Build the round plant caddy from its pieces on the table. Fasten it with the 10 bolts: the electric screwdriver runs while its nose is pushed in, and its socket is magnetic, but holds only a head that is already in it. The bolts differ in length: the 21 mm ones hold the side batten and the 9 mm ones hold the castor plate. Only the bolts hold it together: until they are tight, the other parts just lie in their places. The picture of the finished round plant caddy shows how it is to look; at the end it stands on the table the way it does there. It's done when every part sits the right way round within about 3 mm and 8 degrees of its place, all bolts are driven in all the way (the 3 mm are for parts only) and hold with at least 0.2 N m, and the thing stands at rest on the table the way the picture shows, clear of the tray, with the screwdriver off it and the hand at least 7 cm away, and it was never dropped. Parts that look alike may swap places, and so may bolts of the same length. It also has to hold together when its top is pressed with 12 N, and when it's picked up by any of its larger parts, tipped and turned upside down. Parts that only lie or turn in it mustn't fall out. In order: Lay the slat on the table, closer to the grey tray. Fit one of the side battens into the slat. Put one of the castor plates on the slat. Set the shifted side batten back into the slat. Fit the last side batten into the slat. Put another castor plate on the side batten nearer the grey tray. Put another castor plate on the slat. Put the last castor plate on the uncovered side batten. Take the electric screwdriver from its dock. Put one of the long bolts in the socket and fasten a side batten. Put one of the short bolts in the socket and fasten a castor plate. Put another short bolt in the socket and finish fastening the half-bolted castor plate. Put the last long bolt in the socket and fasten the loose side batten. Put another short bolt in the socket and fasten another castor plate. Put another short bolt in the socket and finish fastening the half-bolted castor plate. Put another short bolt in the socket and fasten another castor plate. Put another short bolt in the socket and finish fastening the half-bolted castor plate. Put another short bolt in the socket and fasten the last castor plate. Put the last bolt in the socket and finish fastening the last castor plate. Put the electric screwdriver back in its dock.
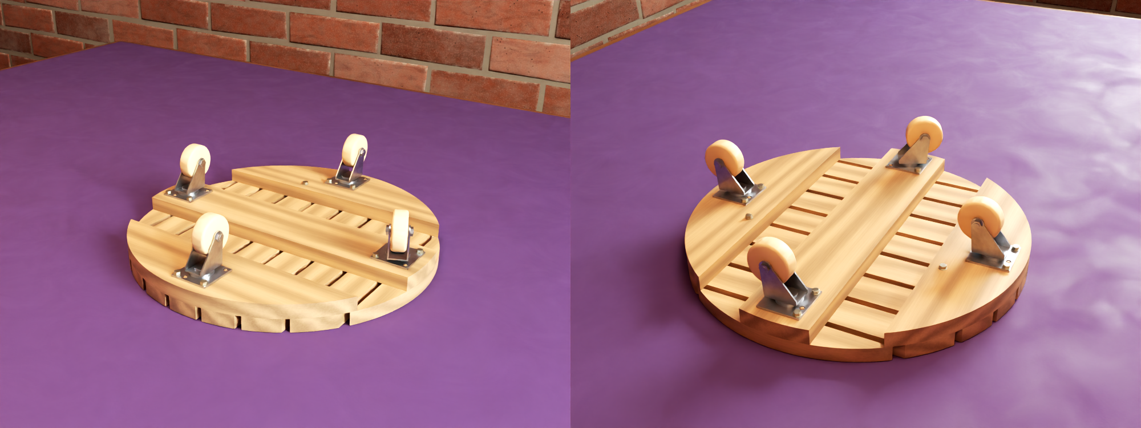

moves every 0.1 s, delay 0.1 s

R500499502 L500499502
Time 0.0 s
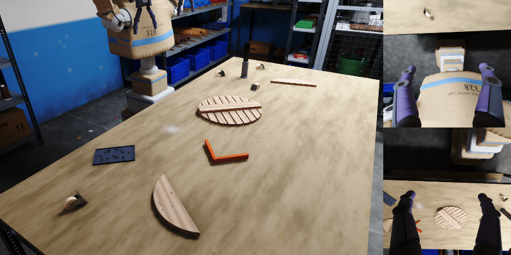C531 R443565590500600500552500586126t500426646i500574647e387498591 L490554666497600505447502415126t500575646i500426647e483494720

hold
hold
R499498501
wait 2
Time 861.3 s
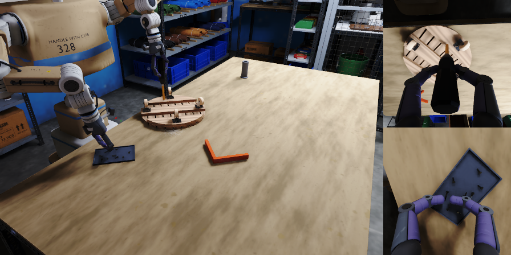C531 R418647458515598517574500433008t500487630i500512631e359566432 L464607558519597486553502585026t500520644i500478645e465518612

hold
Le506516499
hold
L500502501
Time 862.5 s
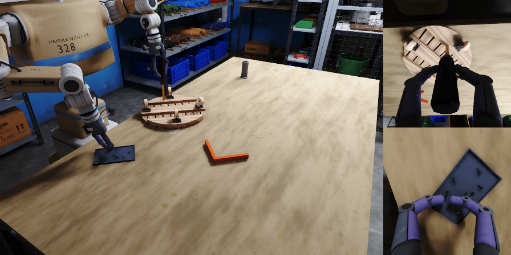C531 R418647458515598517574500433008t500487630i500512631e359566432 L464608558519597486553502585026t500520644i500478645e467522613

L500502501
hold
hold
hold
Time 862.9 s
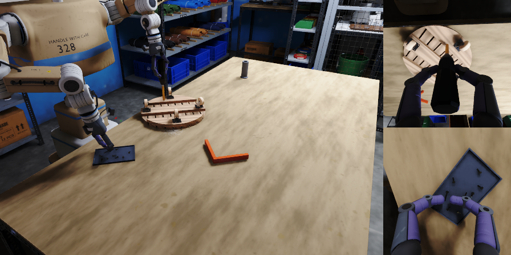C531 R418647458515598517574500433008t500487630i500512631e359566432 L464608558519597486553502585026t500520644i500478645e467522613

hold
hold
L499502501
hold
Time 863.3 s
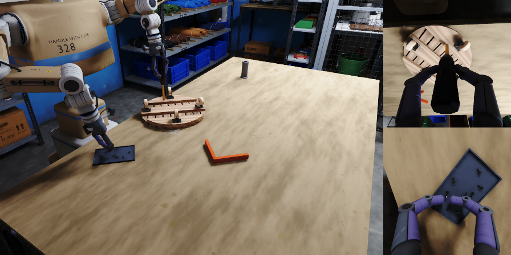C531 R418647458515598517574500433008t500487630i500512631e359566432 L464608558519597486553502585026t500520644i500478645e467522613

hold
hold
L499502502
hold
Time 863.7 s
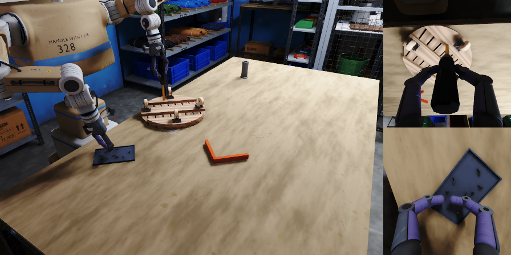C531 R418647458515598517574500433008t500487630i500512631e359566432 L464608558519597486553502585026t500520644i500478645e467522612

hold
hold
hold
L499502501
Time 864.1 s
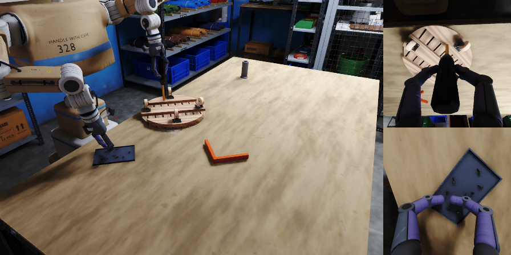C531 R418647458515598517574500433008t500487630i500512631e359566432 L464608558519597486553502585026t500520644i500478645e467522612

hold
hold
hold
hold
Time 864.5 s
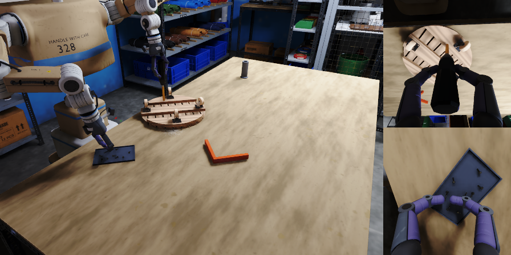C531 R418647458515598517574500433008t500487630i500512631e359566432 L464609558519597486553502585026t500520644i500478645e467522612

L499502502
hold
hold
L499502501
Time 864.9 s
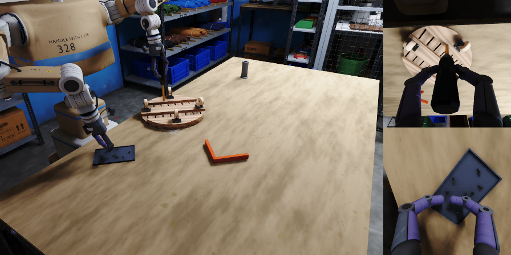C531 R418647458515598517574500433008t500487630i500512631e359566432 L464609558519597486553502585026t500520644i500478645e467522612

hold
hold
hold
hold
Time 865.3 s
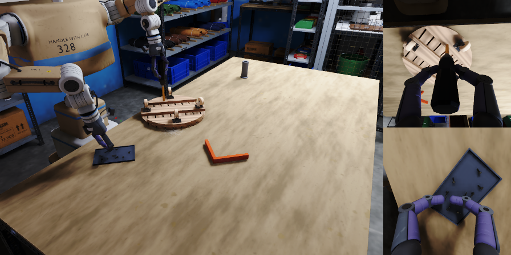C531 R418647458515598517574500433008t500487630i500512631e359566432 L464609558519597486553502585026t500520644i500478645e467522612

L499502501
hold
hold
hold
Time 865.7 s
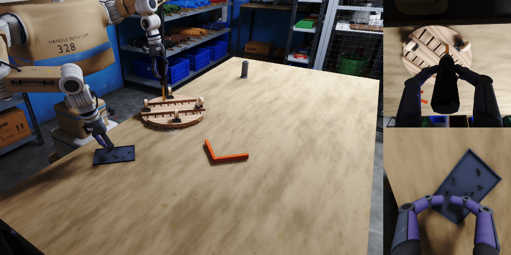C531 R418647458515598517574500433008t500487630i500512631e359566432 L464609558519597486552502585026t500520644i500478645e467522612

hold
L499502502
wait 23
R499498501
R499498501500501500500
R499498501
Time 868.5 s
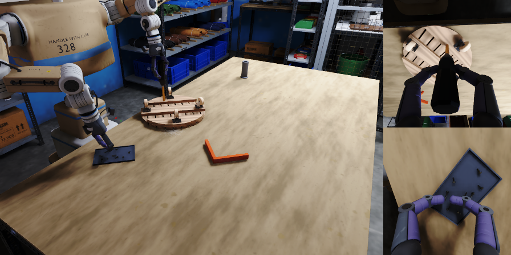C531 R418647458515598517574500432008t500487630i500512631e359566432 L464609558519597486553502585026t500520644i500478645e467523612

R498499501500501500500
hold
R499499501
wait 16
R499500501
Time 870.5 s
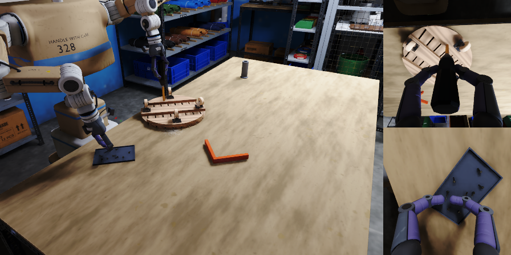C531 R418647458515598517573500432008t500487630i500512631e359566431 L464609558519597486553502585026t500520644i500478645e467523612

R499502501
R499504501500499500500
R499507501500497500500
R500508501
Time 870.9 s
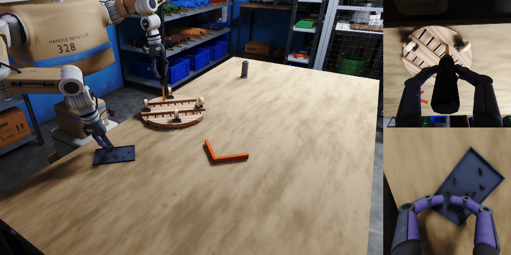C531 R418649458515598517574501432008t500487630i500512631e359567432 L464609558519597486553502585026t500520644i500478645e467523612

R500506501500499500500
R500503501
R500502501
hold
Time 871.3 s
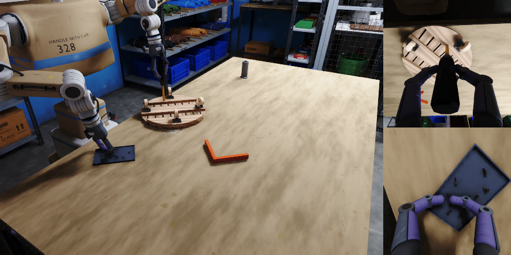C531 R418652458514598517575501434008t500487630i500512631e360568432 L464609558519597486553502585026t500520644i500478645e467523612

R499500501
L500502501
hold
hold
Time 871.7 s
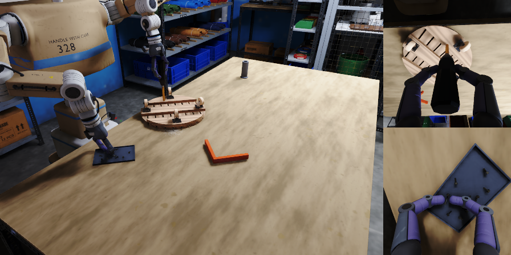C531 R418652458514598517575501434008t500487630i500512630e360569433 L464609558519597486553502585026t500520644i500478645e467523612

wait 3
Rt500500501
Rt500504501i500496501
Ri500495500
Rt500504500
R499499501t500503500i500495500
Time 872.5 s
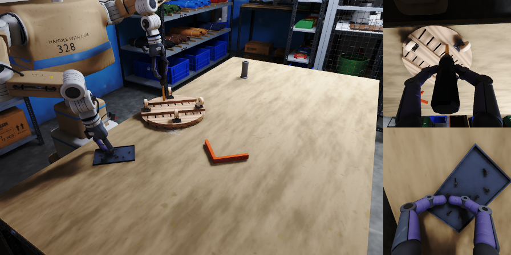C531 R418652458514598517575501434002t500491630i500509630e360569433 L464609558519597486553502585026t500520644i500478645e467523612

R499498501t500503500
R500496501t500499500i500499499
R500494501t500501498i500496497
R499492501t500504498i500493496
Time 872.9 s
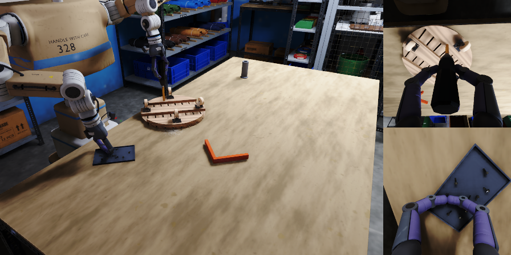C531 R418651458514598517575501434000t500493630i500506631e360568433 L464609558519597486553502585026t500520644i500478645e467523612

R499493500t500505498
Ri500493496
R499498501t500505497i500491495
Rt500505496i500490494
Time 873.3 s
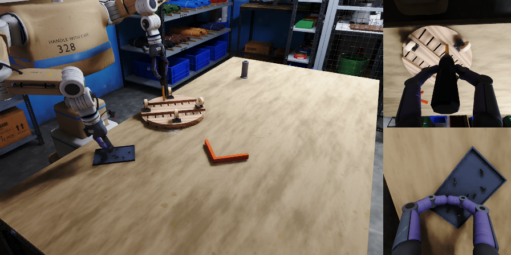C531 R418649458514598517575501434000t500493630i500506631e360567432 L464609558519597486553502585026t500520644i500478645e467523612

Rt500506496
Ri500489493
Rt500507495
Ri500488492
Rt500508494i500487491
Ri500486491
Rt500509494i500486490
Ri500485490
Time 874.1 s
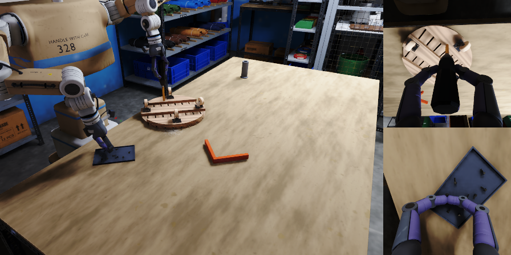C531 R418649458514598517575501434000t500493630i500506631e360567432 L464609558519597486553502585026t500520644i500478645e467523612

Rt500510493i500484489
hold
R500499501t500511493i500483488
R500500501t500511492i500482487
R499501501i500481486
R499503501t500512491
R499503501i500480485
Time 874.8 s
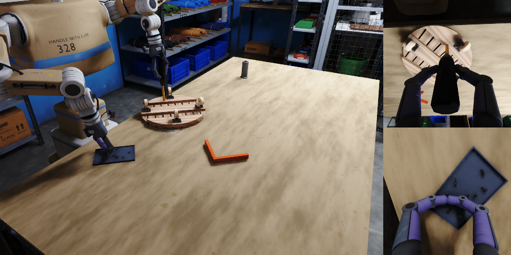C531 R418650458514598517575501434000t500493630i500506631e360568432 L464609558519597486553502585026t500520644i500478645e467523612

R500502501t500513490i500480484
R500501500i500479484
Rt500514490i500478483
Rt500514489
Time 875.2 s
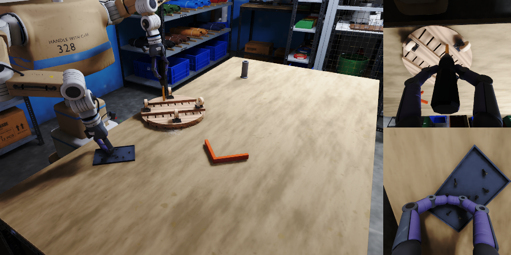C531 R418651458514597517575501434000t500493630i500506631e360568433 L464609558519597486553502585026t500520644i500478645e467523612

Ri500477482
Rt500515488i500477481
Ri500476480
Rt500509494i500485490
Rt500501499i500498499
Rt500498500i500502500
Rt500496500i500504500
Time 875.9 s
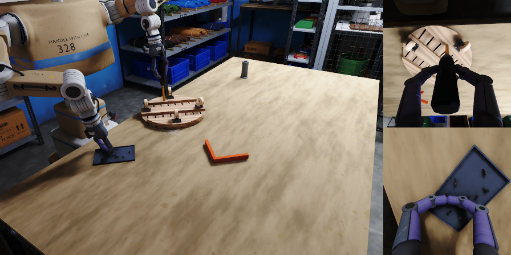C531 R418651458514598517575501434000t500493630i500506631e360568433 L464609558519597486553502585026t500520644i500478645e467523612

Rt500494500i500507500
Rt500496500i500505500
hold
hold
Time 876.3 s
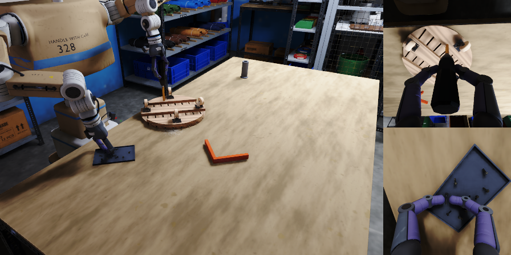C531 R418652458514598517575501434008t500487630i500512631e360569433 L464609558519597486553502585026t500520644i500478645e467523612

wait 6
R499498501
R499496501
R499493501
R499490501
R499489501
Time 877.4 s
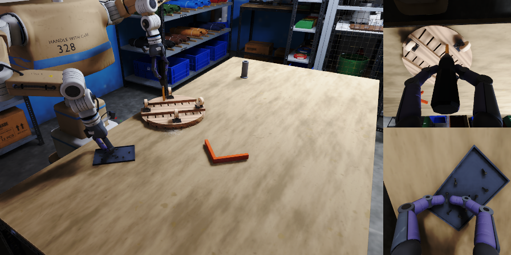C531 R418650458514598517575501434008t500487630i500512631e360568432 L464609558519597486553502585026t500520644i500478645e467523612

R499490501
R499493501
hold
hold
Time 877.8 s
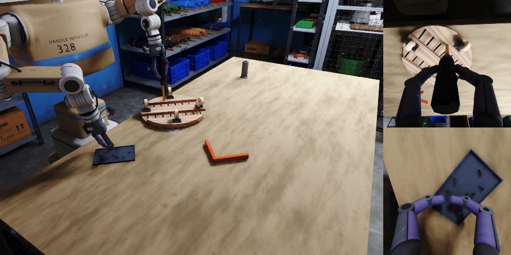C531 R418647458514598517575501434008t500487630i500512631e359566432 L464609558519597486553502585026t500520644i500478645e467523612

hold
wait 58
R499498501500499500500
R499498500500497500500e503495499
R499497498499495500500
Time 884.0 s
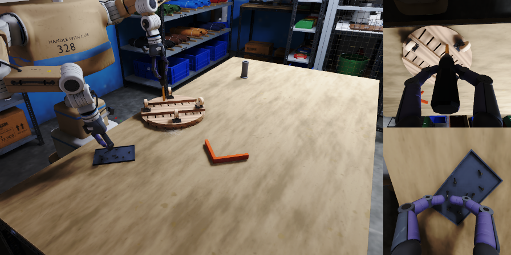C531 R418647458514597517576501435008t500487630i500512631e360566432 L464609558519597486553502585026t500520644i500478645e467523612

R499496496499493500500e505490500
R499496494499489501500
R498496492499486501500e508487502
R497496492498484501500e508484502
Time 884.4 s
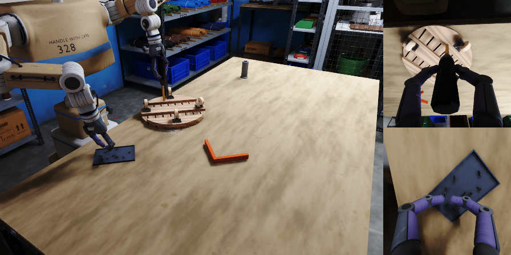C531 R418646456511598518584501446008t500487630i500512631e361562431 L464609558519597486553502585026t500520644i500478645e467523612

R498495490498482500500e510482503
R498497489499481500500
R498499488499481501500
R499501489499482501500
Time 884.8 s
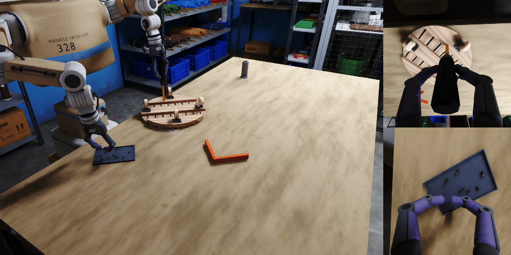C531 R417645451505598518596500470008t500487630i500512631e364556432 L464609558519597486553502585026t500520644i500478645e467522612

R499501489499482500500
R499502491499483500500
R499501492500486500500
R498501494500489500500
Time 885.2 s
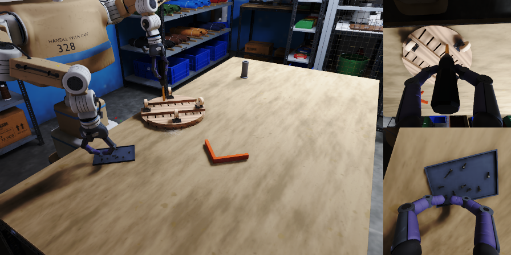C531 R417646446500598518600501496008t500487630i500512631e368554434 L464609558519597486553502585026t500520644i500478645e467522612

R498501496500493500500 L499502501
R499500498500496500500
hold
hold
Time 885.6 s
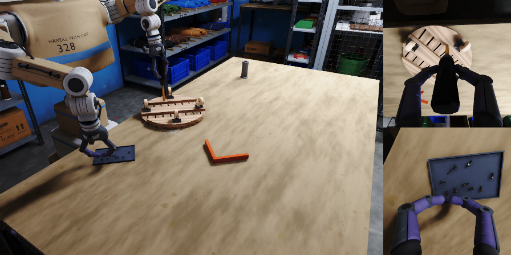C531 R417647444498598519600501506008t500487630i500512631e369554436 L464609558519597486553502585026t500520644i500478645e467522612

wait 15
R499499501
R499502501500499500500
R499505501500498500500
R499507501
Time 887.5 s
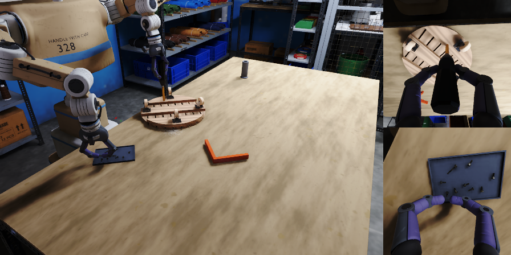C531 R417648444498598519600501507008t500487630i500512631e370554436 L464609558519597486553502585026t500520644i500478645e467522612

R499507501499499499500
R499506501499499499500
R499504501500499500500
R499502501
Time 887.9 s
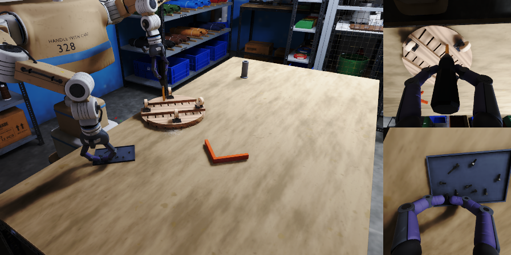C531 R417651444498598518600500509008t500487630i500512631e370556437 L464609558519597486553502585026t500520644i500478645e467522612

R499501501
hold
hold
hold
Rt500500501
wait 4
Ri500501501
Rt500504501i500496501
hold
